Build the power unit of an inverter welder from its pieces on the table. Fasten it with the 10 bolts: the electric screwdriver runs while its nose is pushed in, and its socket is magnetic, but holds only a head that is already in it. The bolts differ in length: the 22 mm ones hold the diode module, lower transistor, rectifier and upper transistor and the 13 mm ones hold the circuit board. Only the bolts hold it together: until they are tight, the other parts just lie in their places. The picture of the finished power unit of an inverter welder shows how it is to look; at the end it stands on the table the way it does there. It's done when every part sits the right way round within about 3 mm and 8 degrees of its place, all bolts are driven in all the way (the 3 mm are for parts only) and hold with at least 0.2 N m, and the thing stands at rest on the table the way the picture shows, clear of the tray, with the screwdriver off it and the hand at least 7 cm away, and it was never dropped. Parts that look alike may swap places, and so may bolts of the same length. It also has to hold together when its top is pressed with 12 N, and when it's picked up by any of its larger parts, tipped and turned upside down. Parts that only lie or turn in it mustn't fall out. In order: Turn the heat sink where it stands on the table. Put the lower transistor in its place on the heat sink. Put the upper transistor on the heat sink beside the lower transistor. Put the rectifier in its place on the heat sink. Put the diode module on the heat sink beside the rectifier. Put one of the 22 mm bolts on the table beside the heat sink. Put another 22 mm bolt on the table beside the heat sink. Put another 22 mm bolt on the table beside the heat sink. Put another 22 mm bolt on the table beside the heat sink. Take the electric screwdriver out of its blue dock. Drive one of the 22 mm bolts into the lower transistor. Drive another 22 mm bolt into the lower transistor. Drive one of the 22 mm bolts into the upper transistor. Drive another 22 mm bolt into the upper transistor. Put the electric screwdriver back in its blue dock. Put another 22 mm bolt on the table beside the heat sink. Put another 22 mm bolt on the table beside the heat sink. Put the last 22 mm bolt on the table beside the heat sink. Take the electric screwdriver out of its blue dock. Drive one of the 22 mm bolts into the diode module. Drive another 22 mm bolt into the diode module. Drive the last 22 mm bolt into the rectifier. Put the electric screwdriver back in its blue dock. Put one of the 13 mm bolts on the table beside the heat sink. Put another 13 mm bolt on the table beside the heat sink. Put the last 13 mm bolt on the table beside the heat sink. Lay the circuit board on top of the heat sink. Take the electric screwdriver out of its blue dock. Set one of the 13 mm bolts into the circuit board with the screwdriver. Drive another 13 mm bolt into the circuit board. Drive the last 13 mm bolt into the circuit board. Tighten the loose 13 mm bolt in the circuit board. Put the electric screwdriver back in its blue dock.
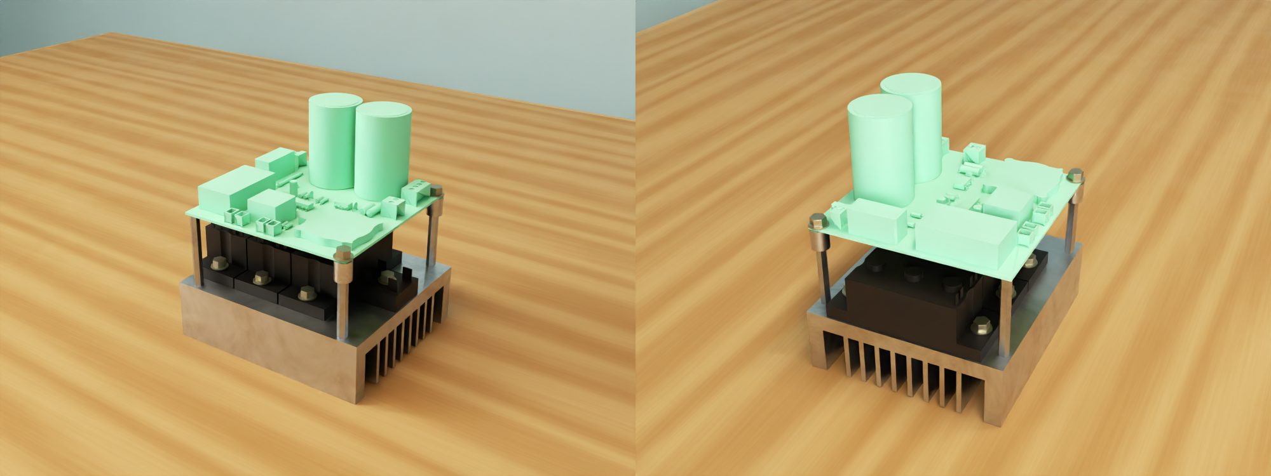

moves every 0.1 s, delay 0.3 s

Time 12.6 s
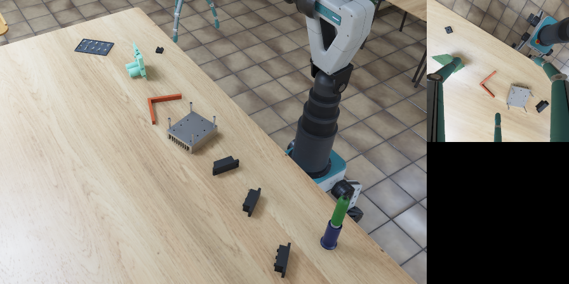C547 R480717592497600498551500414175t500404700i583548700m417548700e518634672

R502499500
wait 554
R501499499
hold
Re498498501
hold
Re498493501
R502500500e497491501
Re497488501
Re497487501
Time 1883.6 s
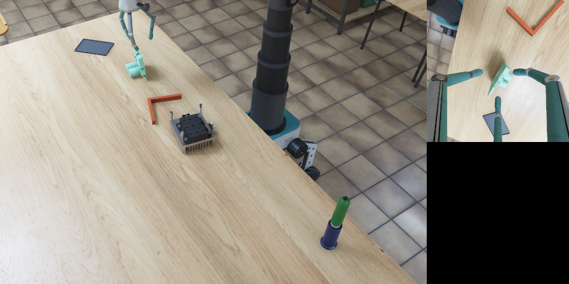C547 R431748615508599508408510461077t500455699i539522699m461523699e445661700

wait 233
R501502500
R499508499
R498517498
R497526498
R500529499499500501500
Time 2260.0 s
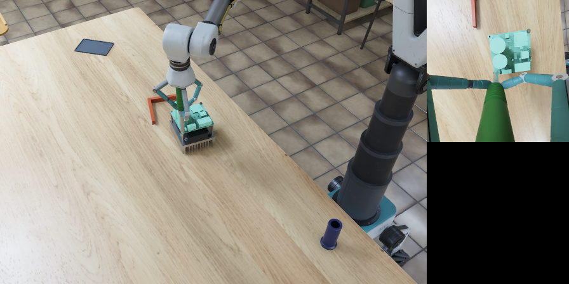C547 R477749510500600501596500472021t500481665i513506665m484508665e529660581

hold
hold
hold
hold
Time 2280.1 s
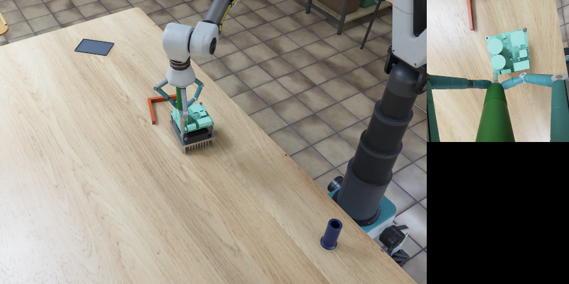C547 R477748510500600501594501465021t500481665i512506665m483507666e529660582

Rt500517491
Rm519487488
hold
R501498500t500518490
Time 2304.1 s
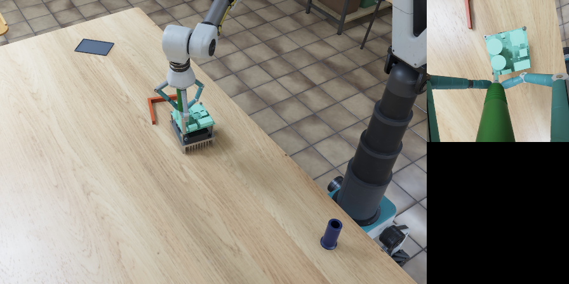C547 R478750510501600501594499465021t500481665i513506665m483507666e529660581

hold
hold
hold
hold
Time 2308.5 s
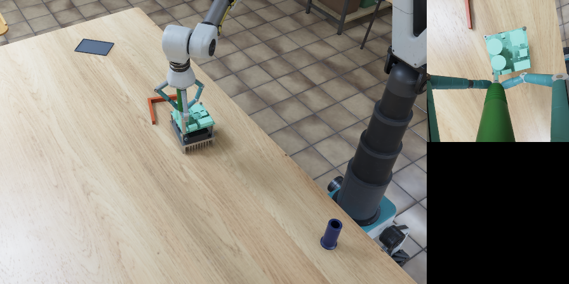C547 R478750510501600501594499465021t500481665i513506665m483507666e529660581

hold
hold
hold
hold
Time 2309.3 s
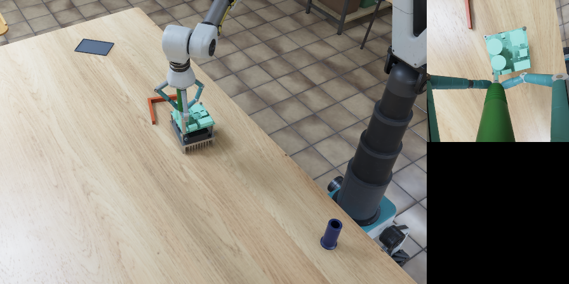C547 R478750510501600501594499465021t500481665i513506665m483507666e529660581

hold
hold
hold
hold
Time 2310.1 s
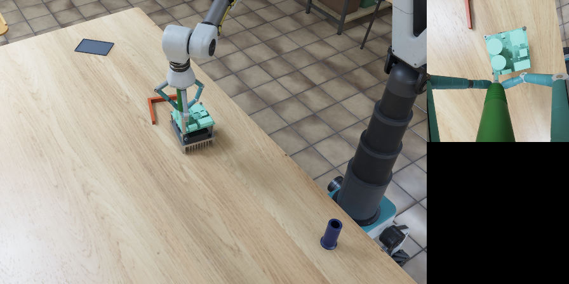C547 R478750510501600501594499465021t500481665i513506665m483507666e529660581

hold
hold
hold
hold
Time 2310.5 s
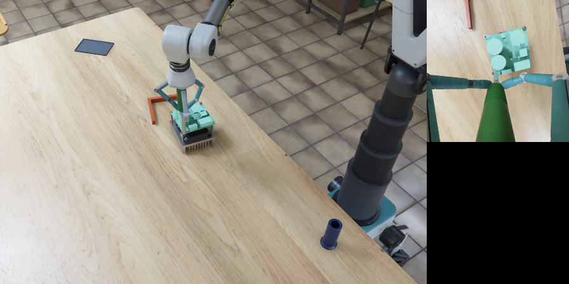C547 R478750510501600501594499465021t500481665i513506665m483507666e529660581

hold
hold
hold
hold
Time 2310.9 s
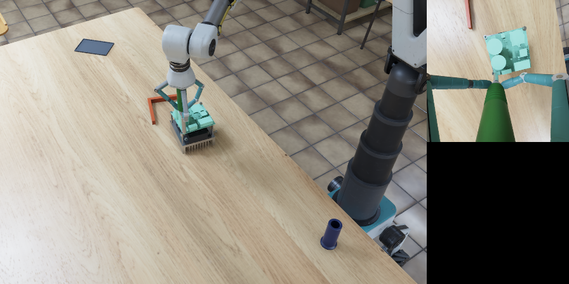C547 R478750510501600501594499465021t500481665i513506665m483507666e529660581

hold
hold
hold
hold
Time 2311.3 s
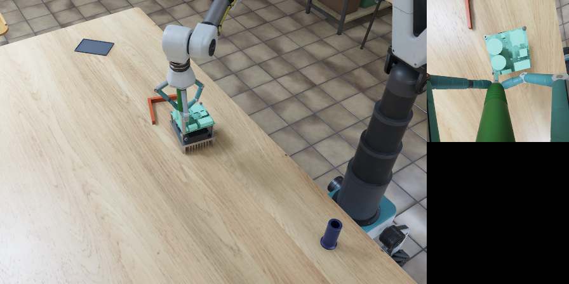C547 R478750510501600501594499465021t500481665i513506665m483507666e529660581

hold
hold
hold
hold
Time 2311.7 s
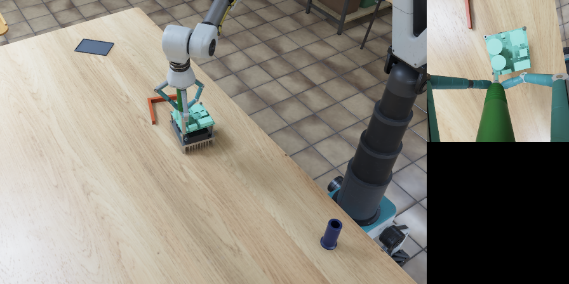C547 R478750510501600501594499465021t500481665i513506665m483507666e529660581

hold
hold
hold
hold
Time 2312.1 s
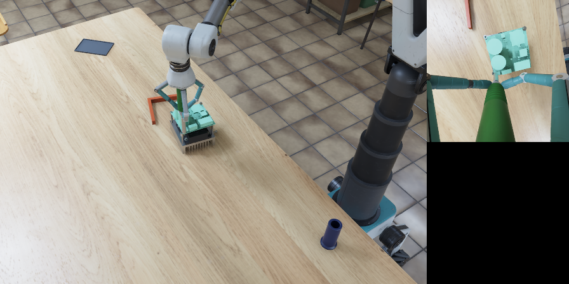C547 R478750510501600501594499465021t500481665i513506665m483507666e529660581

hold
hold
hold
hold
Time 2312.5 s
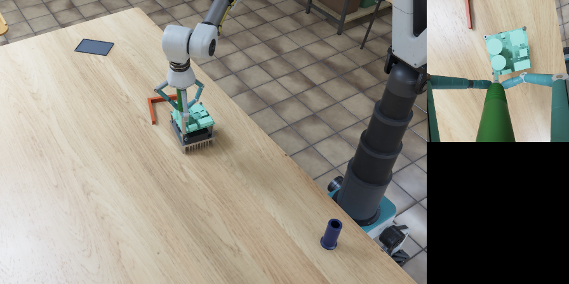C547 R478750510501600501594499465021t500481665i513506665m483507666e529660581

hold
hold
hold
hold
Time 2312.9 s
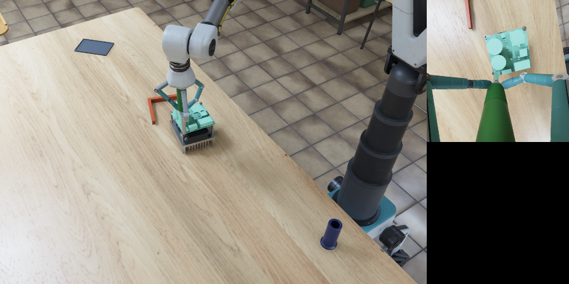C547 R478750510501600501594499465021t500481665i513506665m483507666e529660581

hold
hold
hold
hold
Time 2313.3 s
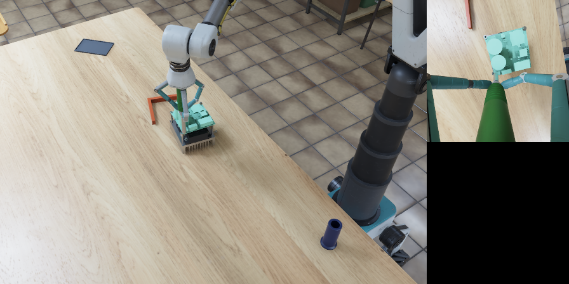C547 R478750510501600501594499465021t500481665i513506665m483507666e529660581

hold
hold
hold
hold
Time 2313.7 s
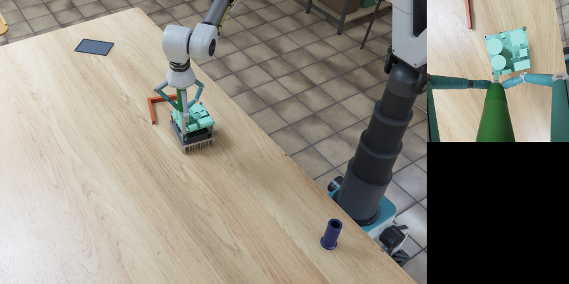C547 R478750510501600501594499465021t500481665i513506665m483507666e529660581

hold
hold
hold
hold
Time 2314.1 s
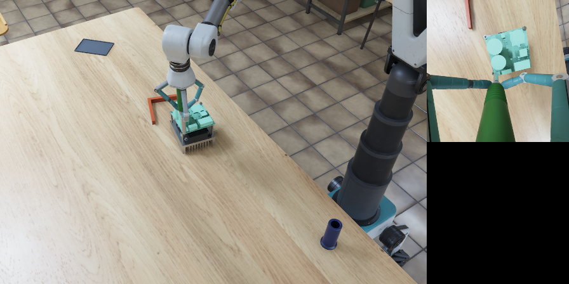C547 R478750510501600501594499465021t500481665i513506665m483507666e529660581

hold
hold
hold
hold
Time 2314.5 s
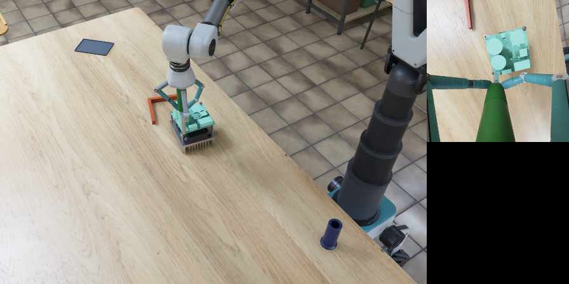C547 R478750510501600501594499465021t500481665i513506665m483507666e529660581

hold
hold
hold
hold
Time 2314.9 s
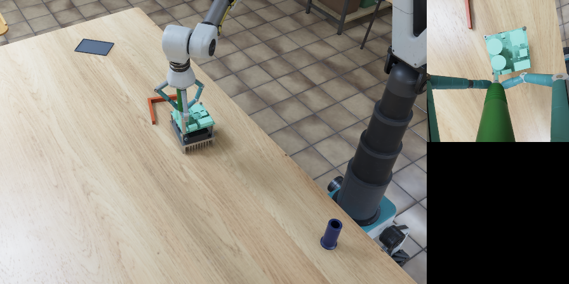C547 R478750510501600501594499465021t500481665i513506665m483507666e529660581

hold
hold
hold
hold
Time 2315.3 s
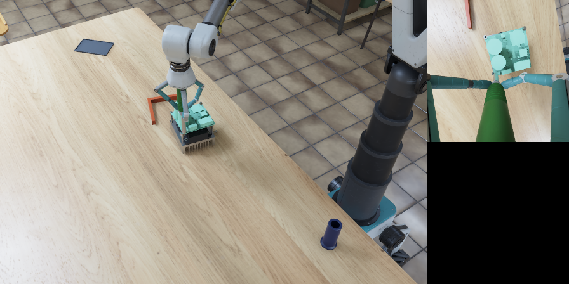C547 R478750510501600501594499465021t500481665i513506665m483507666e529660581

hold
hold
hold
hold
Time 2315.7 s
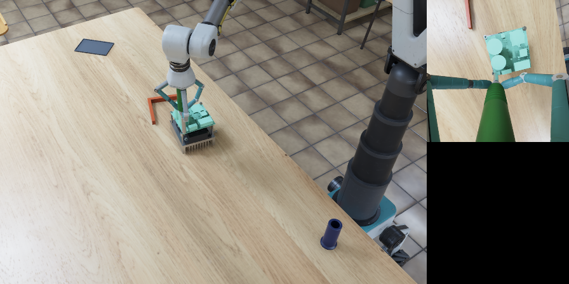C547 R478750510501600501594499465021t500481665i513506665m483507666e529660581

hold
hold
hold
hold
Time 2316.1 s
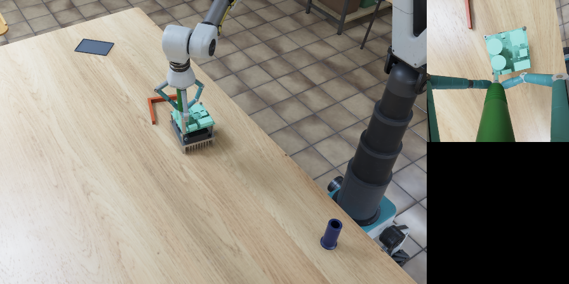C547 R478750510501600501594499465021t500481665i513506665m483507666e529660581

hold
hold
hold
hold
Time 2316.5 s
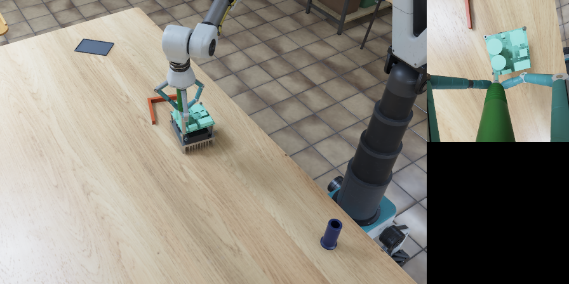C547 R478750510501600501594499465021t500481665i513506665m483507666e529660581

hold
hold
hold
hold
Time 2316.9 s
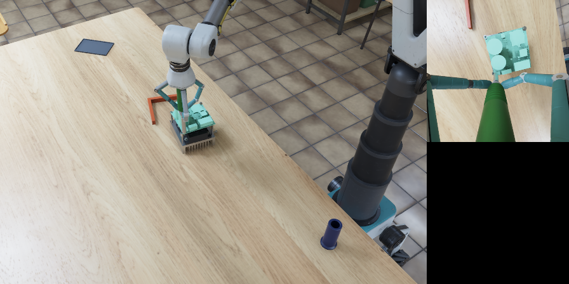C547 R478750510501600501594499465021t500481665i513506665m483507666e529660581

hold
hold
hold
hold
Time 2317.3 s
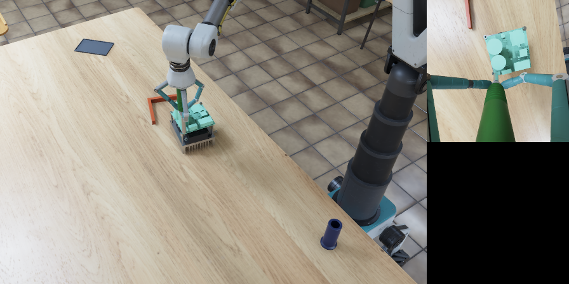C547 R478750510501600501594499465021t500481665i513506665m483507666e529660581

hold
hold
hold
hold
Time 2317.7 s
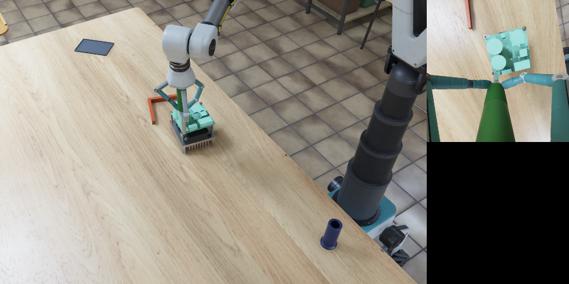C547 R478750510501600501594499465021t500481665i513506665m483507666e529660581

hold
hold
hold
hold
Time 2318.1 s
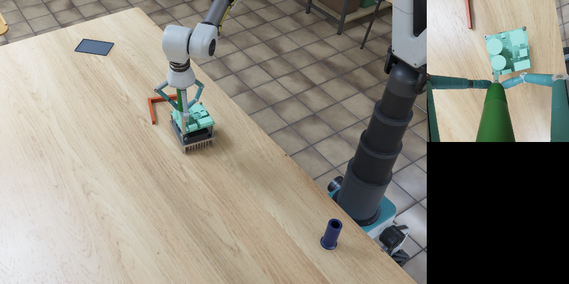C547 R478750510501600501594499465021t500481665i513506665m483507666e529660581

hold
hold
hold
hold
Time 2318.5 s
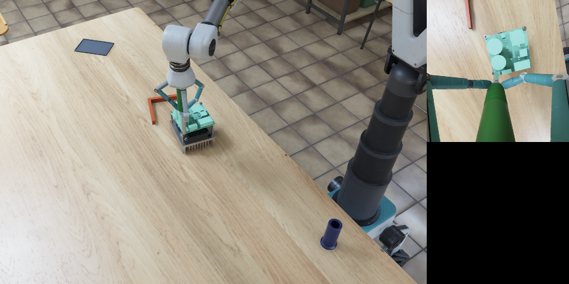C547 R478750510501600501594499465021t500481665i513506665m483507666e529660581

hold
hold
hold
hold
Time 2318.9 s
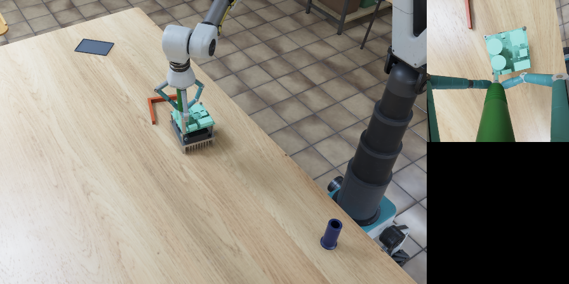C547 R478750510501600501594499465021t500481665i513506665m483507666e529660581

hold
hold
hold
hold
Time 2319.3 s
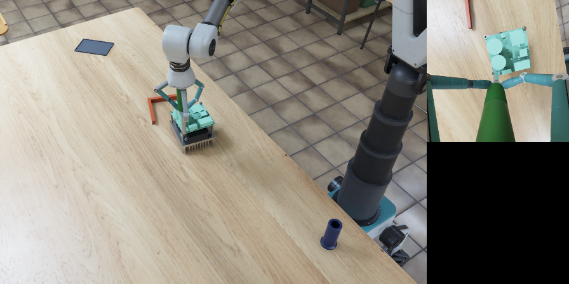C547 R478750510501600501594499465021t500481665i513506665m483507666e529660581

hold
hold
hold
hold
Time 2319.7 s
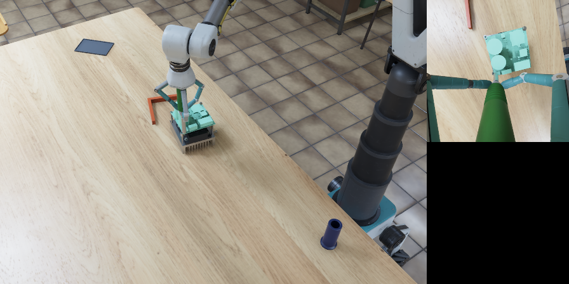C547 R478750510501600501594499465021t500481665i513506665m483507666e529660581

hold
hold
hold
hold
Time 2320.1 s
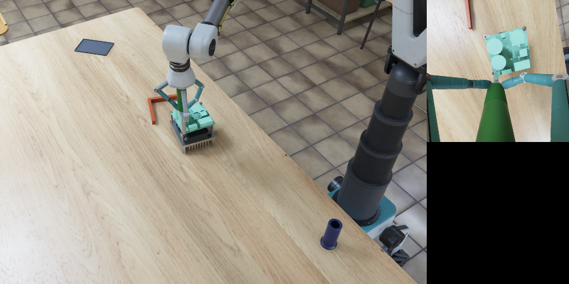C547 R478750510501600501594499465021t500481665i513506665m483507666e529660581

hold
hold
hold
R502497500501498500500
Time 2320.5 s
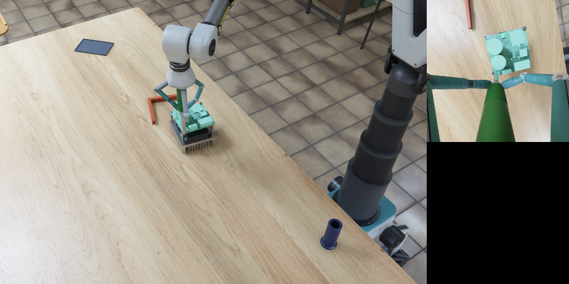C547 R478750510501600501594499465021t500481665i513506665m483507666e529660581

R503496501501495501500m523486484
R504495501501491501500
R504494501501489501500m522486484
R504494502501490501500
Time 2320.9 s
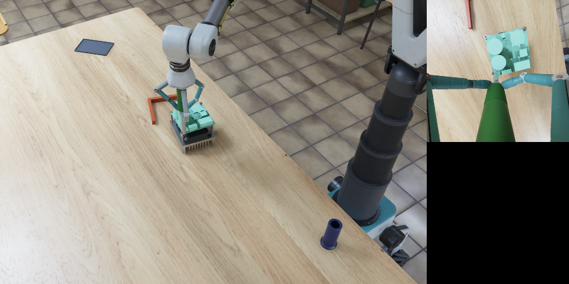C547 R478750510501600502594499466021t500481665i513506665m483507666e529660581

R504495502501492500500
hold
hold
hold
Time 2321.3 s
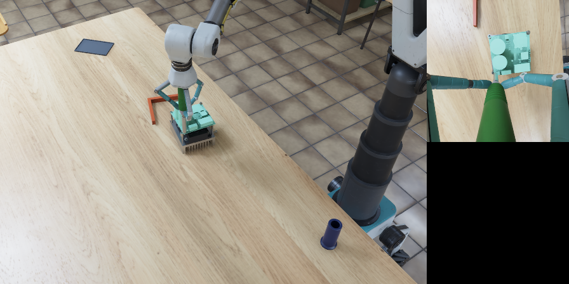C547 R479749510500600502597501477021t500481665i513506665m483507666e529660582

R502497501
hold
hold
hold
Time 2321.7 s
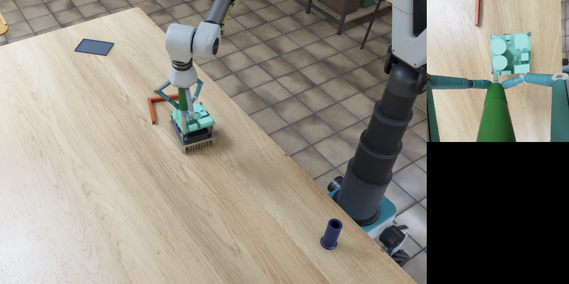C547 R479748510500600502598501480021t500481665i513506665m483507666e529659582

hold
hold
hold
hold
